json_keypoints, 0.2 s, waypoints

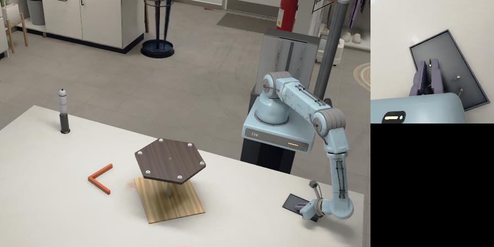R 447 226 17, -35 -74 -57, -91 42 0, 12. Base. Camera 1855 178 1266, -79 -27 -56, -36 93 6
{"arm": {"points": [488.9, 314.8, 85.4, 461.6, 218.9, 16.7, 432.6, 232.5, 16.7]}, "base": [0.0, 0.0, 0.000]}

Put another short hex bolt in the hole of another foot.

{"arm": {"points": [489.7, 314.3, 85.3, 456.2, 221.3, 16.6, 438.1, 230.0, 16.7]}}
